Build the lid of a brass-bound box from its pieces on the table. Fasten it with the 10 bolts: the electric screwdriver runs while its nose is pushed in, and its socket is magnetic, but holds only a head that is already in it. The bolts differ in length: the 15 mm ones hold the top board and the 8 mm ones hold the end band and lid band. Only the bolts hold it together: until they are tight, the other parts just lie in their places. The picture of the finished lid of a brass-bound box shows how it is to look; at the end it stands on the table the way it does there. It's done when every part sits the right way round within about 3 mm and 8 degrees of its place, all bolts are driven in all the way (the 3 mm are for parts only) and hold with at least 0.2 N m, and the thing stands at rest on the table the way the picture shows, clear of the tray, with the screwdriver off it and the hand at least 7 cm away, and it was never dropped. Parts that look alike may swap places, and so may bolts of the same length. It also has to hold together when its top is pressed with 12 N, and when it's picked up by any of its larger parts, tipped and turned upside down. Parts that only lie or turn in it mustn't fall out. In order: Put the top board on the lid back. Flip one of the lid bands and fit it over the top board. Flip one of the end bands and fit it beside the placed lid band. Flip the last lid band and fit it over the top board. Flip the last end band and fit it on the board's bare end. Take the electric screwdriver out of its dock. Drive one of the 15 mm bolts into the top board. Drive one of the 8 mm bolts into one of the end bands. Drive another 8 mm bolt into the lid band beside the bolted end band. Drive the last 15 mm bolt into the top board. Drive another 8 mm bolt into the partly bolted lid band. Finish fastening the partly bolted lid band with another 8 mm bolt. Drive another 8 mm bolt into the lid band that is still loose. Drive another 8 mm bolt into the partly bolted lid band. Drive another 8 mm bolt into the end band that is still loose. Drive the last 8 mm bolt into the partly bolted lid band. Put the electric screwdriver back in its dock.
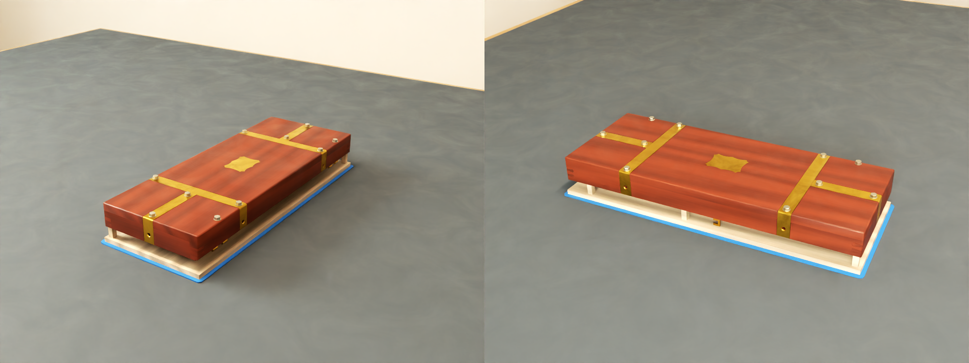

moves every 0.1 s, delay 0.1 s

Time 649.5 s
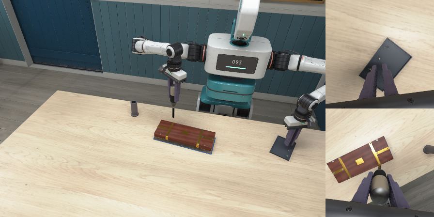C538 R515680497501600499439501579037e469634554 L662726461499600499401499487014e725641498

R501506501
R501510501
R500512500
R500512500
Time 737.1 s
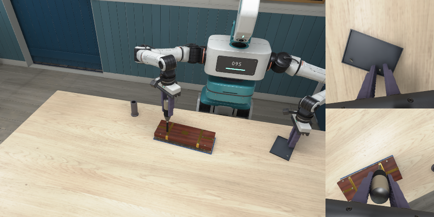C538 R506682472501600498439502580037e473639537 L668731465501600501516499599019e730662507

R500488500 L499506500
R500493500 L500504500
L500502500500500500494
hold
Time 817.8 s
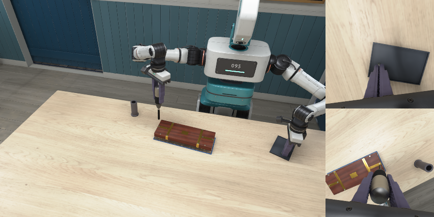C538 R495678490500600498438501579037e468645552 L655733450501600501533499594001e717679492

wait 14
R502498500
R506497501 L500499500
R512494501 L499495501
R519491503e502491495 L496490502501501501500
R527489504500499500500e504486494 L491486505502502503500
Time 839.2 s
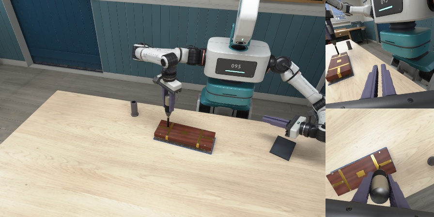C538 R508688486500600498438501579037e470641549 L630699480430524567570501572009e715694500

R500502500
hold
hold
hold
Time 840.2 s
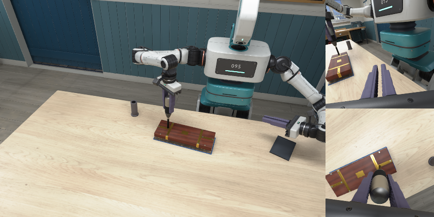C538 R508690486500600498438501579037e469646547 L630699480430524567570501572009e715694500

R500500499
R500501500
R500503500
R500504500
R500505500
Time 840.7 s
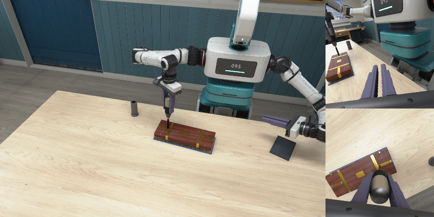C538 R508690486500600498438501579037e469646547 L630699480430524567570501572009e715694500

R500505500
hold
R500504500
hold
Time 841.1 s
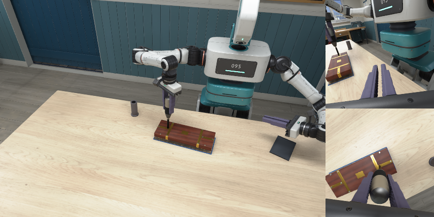C538 R508691486500600498438501579037e469646547 L631699480430524567570501572009e715694500

R500504500
R500504500500500499500
hold
R500504500
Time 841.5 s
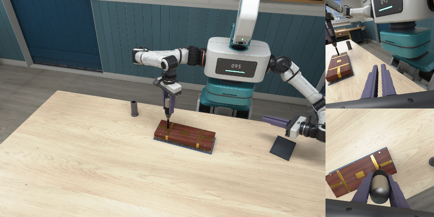C538 R508691486500600498438501579037e469646547 L631699480430524567570501572009e715694500

hold
hold
hold
R500504500
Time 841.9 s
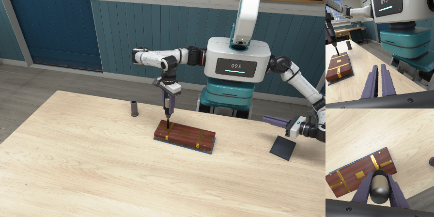C538 R508691486500600498438501579037e469646547 L630699480430524567570501572009e715694500

hold
hold
hold
R500504500
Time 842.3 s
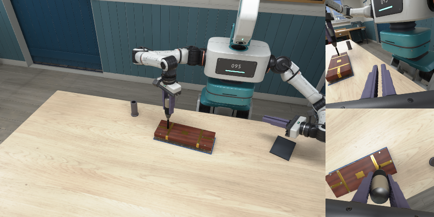C538 R508691486500600498438501579037e469646547 L630699480430524567570501572009e715694500

hold
hold
hold
R500504500
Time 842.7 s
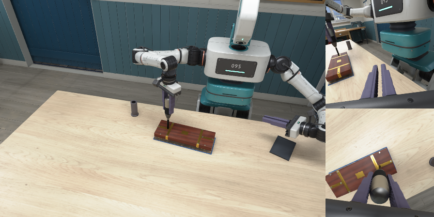C538 R508691486500600498438501579037e469647548 L630699480430524567570501572009e715694500

hold
hold
hold
R500504500
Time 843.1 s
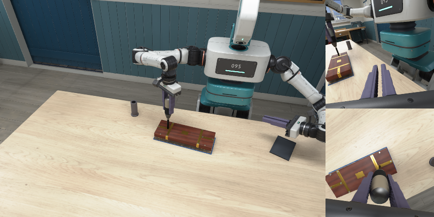C538 R508691486500600498438501579037e469647548 L631699480430524567570501572009e715694500

hold
hold
R501504500
hold
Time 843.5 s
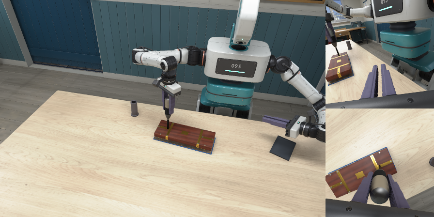C538 R508691486500600498438501579037e469647548 L631699480430524567570501572009e715694500

R500504500
hold
R500504500
hold
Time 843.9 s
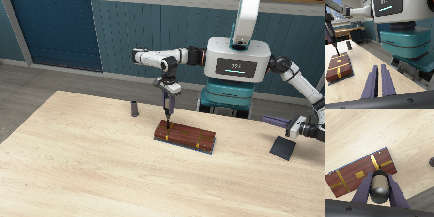C538 R508691486500600498438501578037e469647547 L631699480430524567570501572009e715694500

hold
hold
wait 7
Re504550482
Le500498500
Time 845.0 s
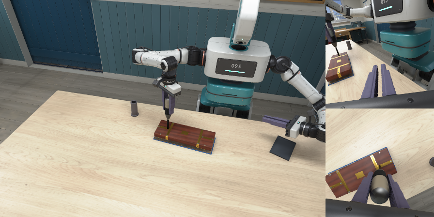C538 R508691486500600498438501579037e469647548 L631699480430524567570501572009e715694500

Re502532491
Le499495501
Re500505501
hold
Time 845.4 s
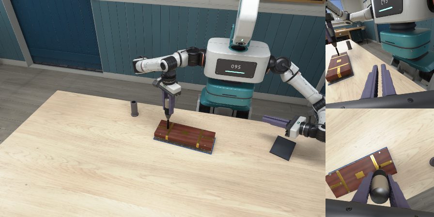C538 R508691486500600498438502579037e470658543 L630699481430524568570501572009e715694500

hold
hold
hold
hold
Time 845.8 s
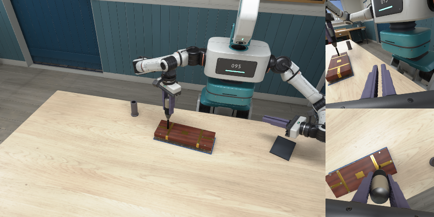C538 R508691486500600498438501579037e470659543 L631699480430524567570501572009e715693500

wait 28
R500502500
R500500500
R500495500
R500490500
R500482500
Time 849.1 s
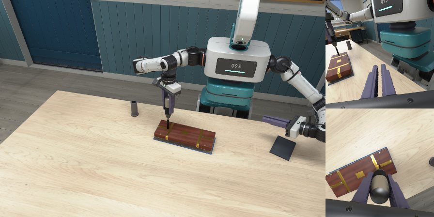C538 R508691486500600498438501579037e470658542 L630699480430524567570501572009e715693500

R501477501
R501478500
R500480500
R500484500
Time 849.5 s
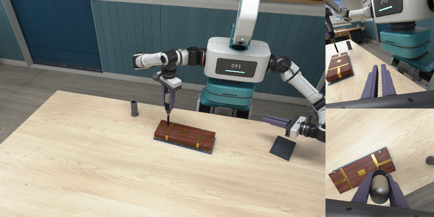C538 R508683486500600498438502579037e470651542 L630699480430524567570501572009e715693500

R500489500
hold
hold
hold
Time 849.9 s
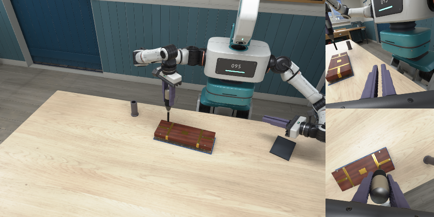C538 R508678486500600498438502579037e471646543 L630699480430524567570501572009e715693500

hold
Re500494502
hold
hold
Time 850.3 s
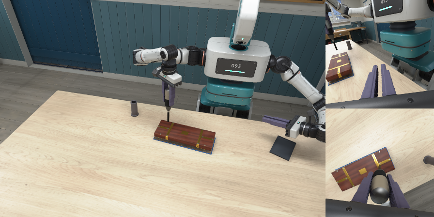C538 R508678486500600498438502579037e471646543 L630699480430524567570501572009e715693500

hold
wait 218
R499499501500501500500
R498499502500502499500
R494501505501505497500e497497512
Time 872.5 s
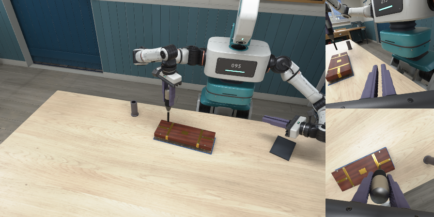C538 R508678486500600498439502579037e471645543 L630699480430524567570501572009e715693500

R490504507501509495500
R485506511501514492500
R479509515502518491500
R474510519502521491500
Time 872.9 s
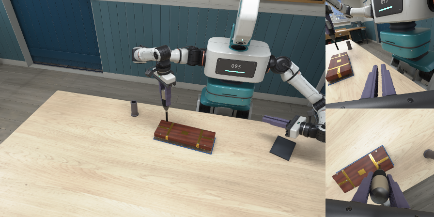C538 R503680489508600499450505587037e468646551 L630699480430524567570501572009e715693500

R472510522503523492500
R470508525503525493500
R468505527503525495500
R466501529504525497500
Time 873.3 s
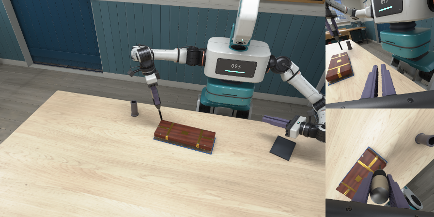C538 R491685498520598498484506598037e466651567 L630699480430524567570501572009e715693500

R466498530504525499500
R472495526504521501500
R481493519503514502500
R487493513502510502500
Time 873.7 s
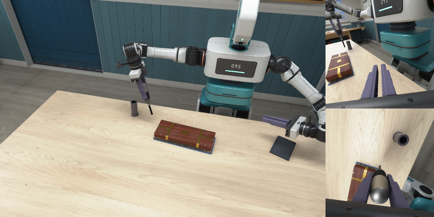C538 R476685510522597495520500598037e467654581 L630699480430524567570501572009e715693500

R488493511502509502500e502497510
R488493512502509502500
R488493513502509502500e503491512
R487490513502510503500e504487513 Le500503499
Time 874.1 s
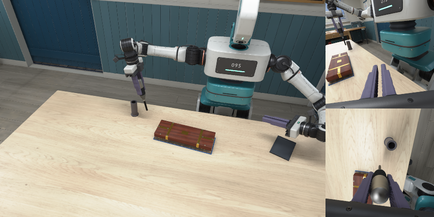C538 R470682516518598495534498594037e468653585 L630699480430524567570501572009e715692500

R487487512502510504500e505485512
R485480514503512505500e505481511
R482474516502514506500e506474513
R481477518503515507500e508475514
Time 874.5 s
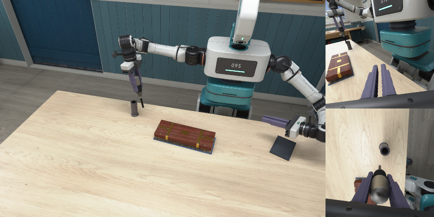C538 R466679521514599496546497589037e469649590 L630699480430524567570501572009e715693500

R483479516503514508500e509477512
R487484512503512507500
R491488509501508506500e506486507
R495496505501504503500
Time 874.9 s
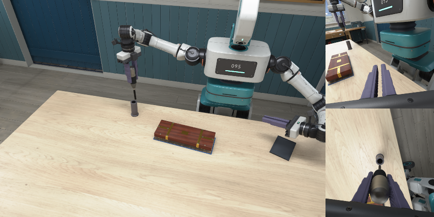C538 R458671528502600498564500577037e472639594 L630699480430524567570501572009e715694500

R499500502e504491505
R499501500500501500500
hold
R500499501
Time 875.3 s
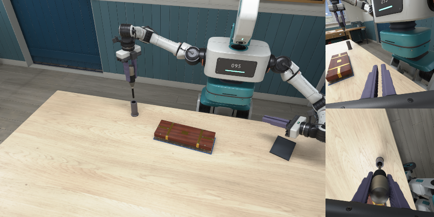C538 R457670529500600499567501574037e474635597 L630699480430524567570501572009e715693500

hold
hold
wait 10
R500501500
R500504500e503495503
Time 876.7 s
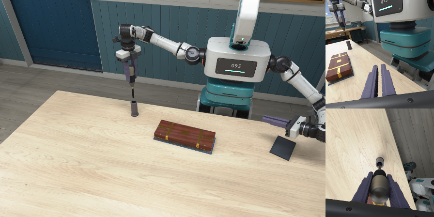C538 R457671529500600499567501574037e474635597 L630699480430524567570501572009e715693500

R500510500e506490507
R501517501e508489509
R501524501e509488510
R500529501
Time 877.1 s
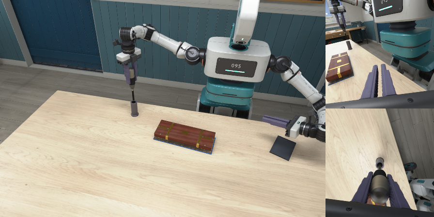C538 R457676529500600499567501574037e477632599 L630699480430524567570501572009e715693500

R500531500
R500532499
R501529500
R501524500
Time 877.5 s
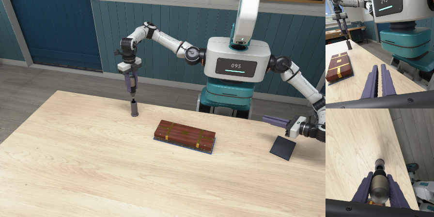C538 R457690529500600499567501574037e478631602 L630699480430524567570501572009e715693500

R500517500
R500512500
R500508500
R500505500
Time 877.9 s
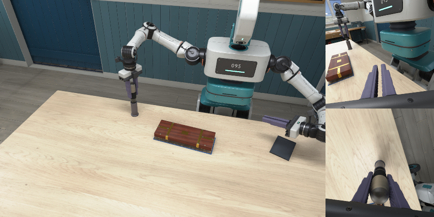C538 R457699529500600499567501574037e478631602 L630699480430524567570501572009e715693500

R500502500
R500501500500500500506
hold
R500500500500500500525
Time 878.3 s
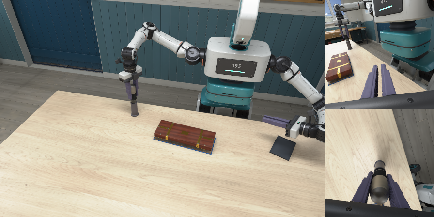C538 R457700529500600499567501574037e478632602 L630699480430524567570501572009e715693500

R500501500
hold
hold
hold
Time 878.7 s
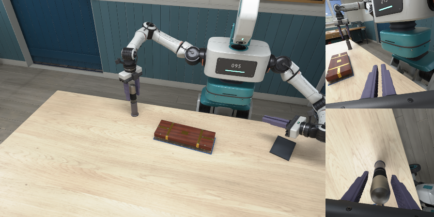C538 R457701529500600499567501574062e478632602 L630699480430524567570501572009e715693500

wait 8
R500498500
R500494500
R500486500
R500478500
